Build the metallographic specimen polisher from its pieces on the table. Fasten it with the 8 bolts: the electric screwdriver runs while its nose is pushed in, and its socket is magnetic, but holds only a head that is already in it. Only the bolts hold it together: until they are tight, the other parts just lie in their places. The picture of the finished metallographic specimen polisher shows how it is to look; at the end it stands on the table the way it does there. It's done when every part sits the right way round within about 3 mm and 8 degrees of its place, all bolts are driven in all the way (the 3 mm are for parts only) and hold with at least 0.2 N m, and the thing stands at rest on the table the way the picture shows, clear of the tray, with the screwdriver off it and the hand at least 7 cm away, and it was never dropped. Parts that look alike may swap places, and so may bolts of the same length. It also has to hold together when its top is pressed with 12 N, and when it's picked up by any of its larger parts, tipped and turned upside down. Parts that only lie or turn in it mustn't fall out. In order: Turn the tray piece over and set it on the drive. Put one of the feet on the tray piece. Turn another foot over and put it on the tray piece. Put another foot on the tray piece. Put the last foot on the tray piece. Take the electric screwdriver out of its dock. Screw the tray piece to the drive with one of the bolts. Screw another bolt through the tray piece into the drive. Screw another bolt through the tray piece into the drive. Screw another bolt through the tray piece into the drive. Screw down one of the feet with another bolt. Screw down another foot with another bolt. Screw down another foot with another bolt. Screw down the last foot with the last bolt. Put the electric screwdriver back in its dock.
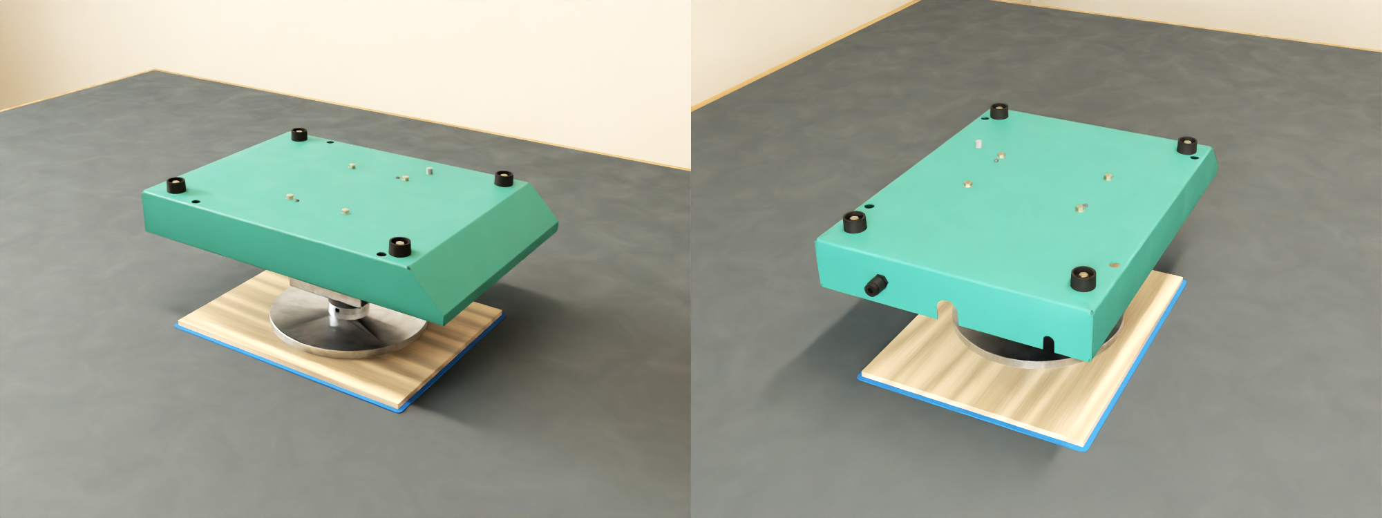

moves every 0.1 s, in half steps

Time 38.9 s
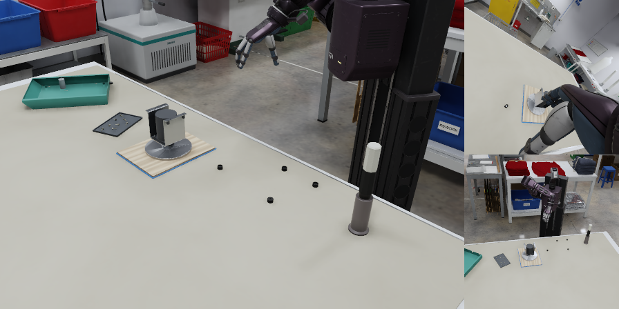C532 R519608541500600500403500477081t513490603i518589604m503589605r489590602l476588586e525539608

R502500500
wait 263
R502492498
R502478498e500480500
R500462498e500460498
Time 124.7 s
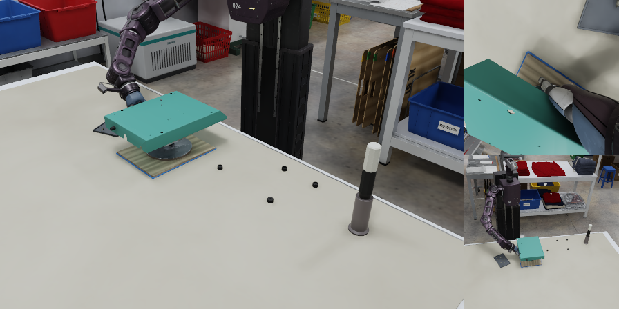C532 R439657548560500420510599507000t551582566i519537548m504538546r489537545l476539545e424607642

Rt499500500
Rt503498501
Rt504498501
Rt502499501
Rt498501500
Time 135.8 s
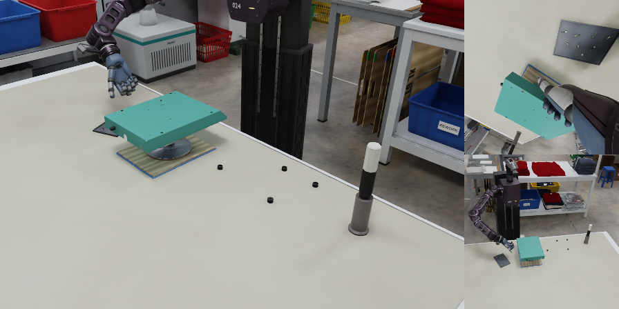C532 R423630563560500420510599507000t554580566i519554580m504556585r490552580l475547569e412592661

R502452500
R504470498
hold
hold
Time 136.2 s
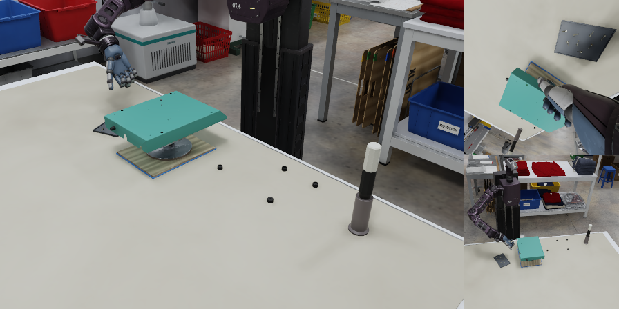C532 R423625563560499420510599507000t554580566i519554580m504556585r490552580l475547569e411589662

hold
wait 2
B501505501
B503514502
B505523503
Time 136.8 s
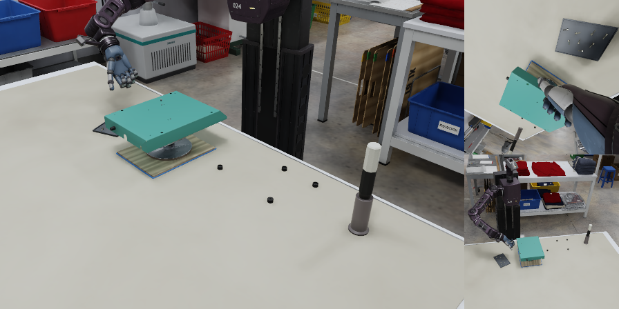C532 R424625562561499420510599506000t554580566i519554580m504556585r490552580l475547569e413589659

R508498495 B507532504
B509541505
B510549506
B512555507
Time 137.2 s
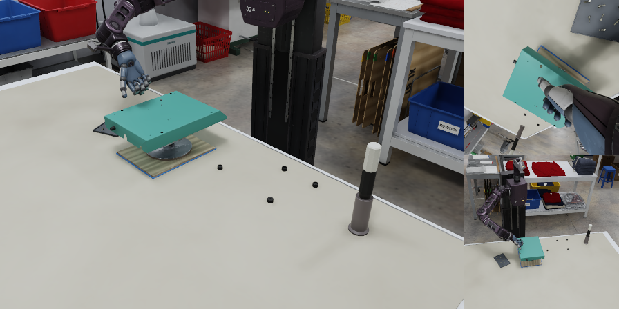C532 R439625547562499421510599507000t554580566i519554580m504556585r490552580l475547569e425589645

B513560508
B513563508
B514566509
B514567509
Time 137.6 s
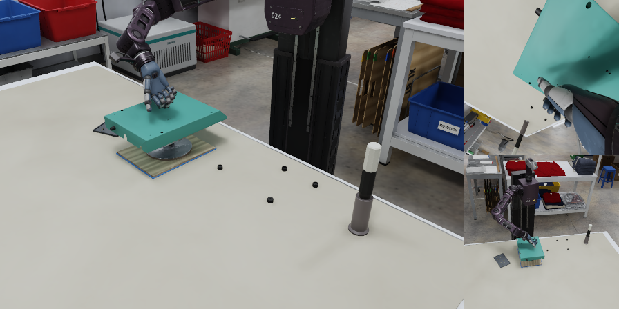C532 R461625524564499423510599507000t554580566i519554580m504556585r490552580l475547569e445589622

B514566509
B514564508
B513560508
B511555507
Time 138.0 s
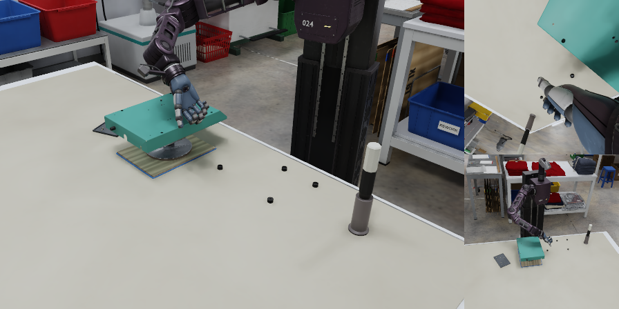C532 R482625504566499424509599507000t554580566i519554580m504556585r490552580l475547569e465589599

B510549506
B509542505
B508534505
B506525504
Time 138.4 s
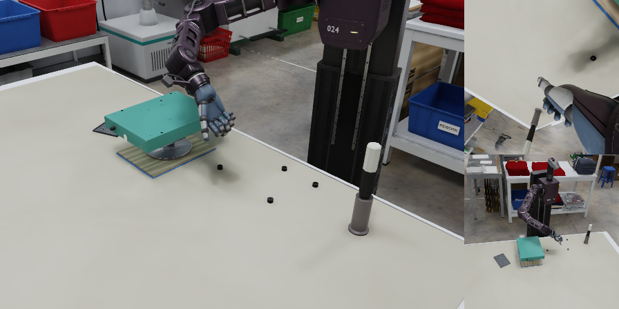C532 R500625487567500426509599508000t554580566i519554580m504556585r490552580l475547569e480589584

B503516502
hold
hold
hold
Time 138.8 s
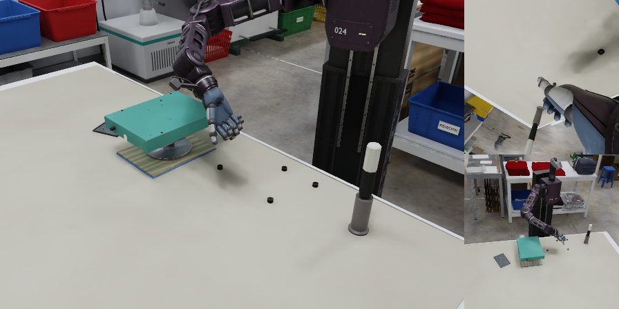C532 R504625483567500426509599508000t554580566i519554580m504556585r490552580l475547569e483589581

hold
hold
hold
hold
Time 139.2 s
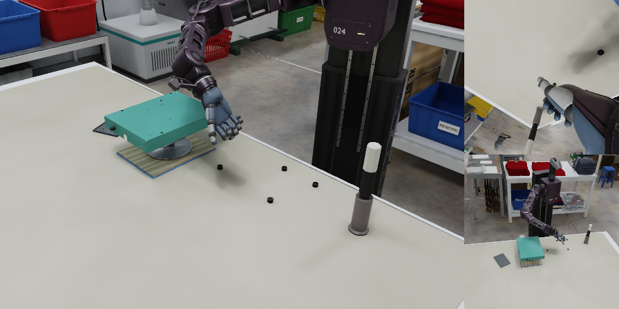C532 R504625484567499426509599508000t554580566i519554580m504556585r490552580l475547569e483589581

hold
hold
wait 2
Rt501499501i500501502m500499500
Rt509485510i499505513m500496498r500499499
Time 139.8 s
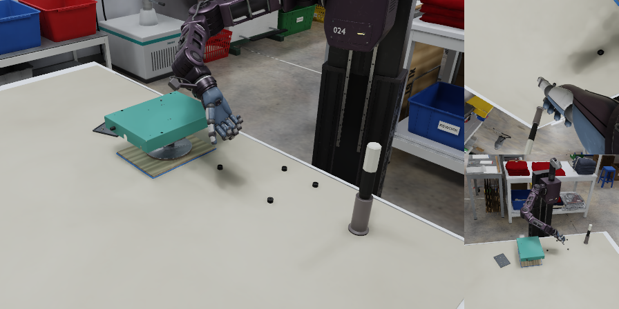C532 R504625484567499426509599507000t554580567i519554581m504556585r490552580l475547569e483589581

Rt507460526i497517523m500490492r500493495l501497498
Rt486436535i495529520m500484484r501485488l504491492
Rt454429527i495525509m501486485r502485481l505489488
Rt456450513i498514501m501491487r502489484l507490485
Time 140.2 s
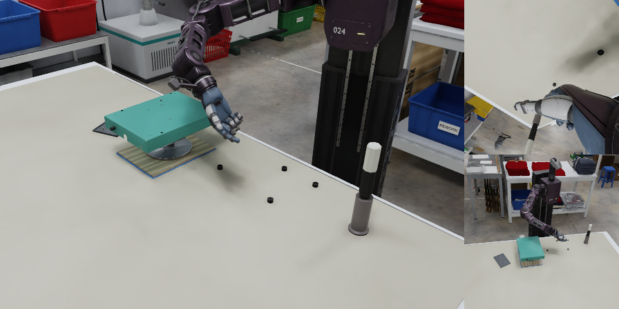C532 R504625484567499426509599508029t545520604i514583605m504541570r491538568l477538562e483589581

Rt472470500i499506499r501496489l505495491
Rm500498496r500499494l503498494
Rt493493498l502500497
Rl501500498
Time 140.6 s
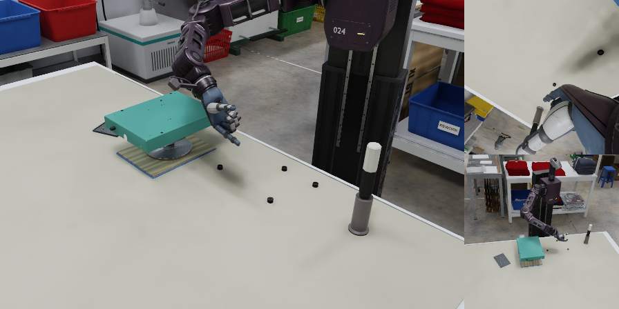C532 R504625484567499426509599507060t516490604i513589604m505536563r492534556l482533551e483589581

hold
Rt499500500
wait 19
Rt500502501i500498501
R500504498497502506500t500509500i499491499
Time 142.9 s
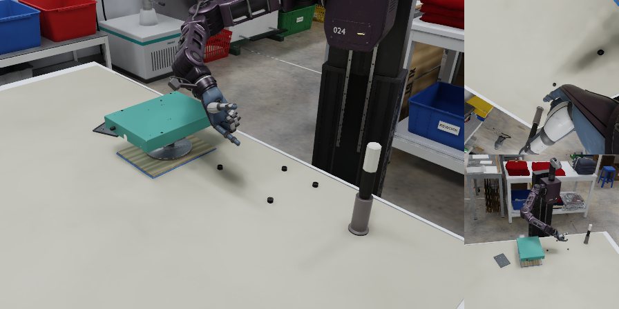C532 R503625484567499426509599507058t513491604i513587604m505536563r492534556l482533551e483589581

R495512494493502517500t500511497i499489496
R493524495491500531500t500512492i500487488
R496536500490496541500t500512487i501489488
R499546510490488549500t500511490i501490492
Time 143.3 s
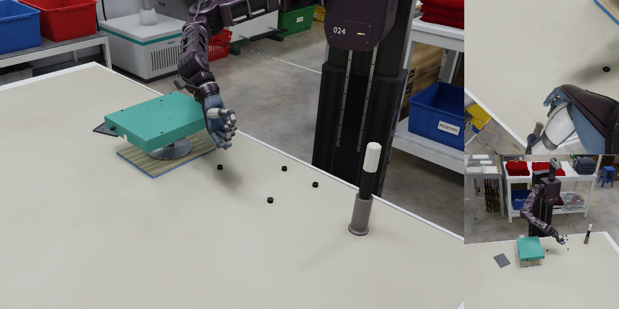C532 R502632483567511427484599500032t513508594i513569593m505536563r492534556l482533551e483589581

R504550518493480555500t501511494i501490497
R508550523493474555500t501510498i501494499
R513550529495470553500t501505499i501495500
R513552535497468553500i500497500
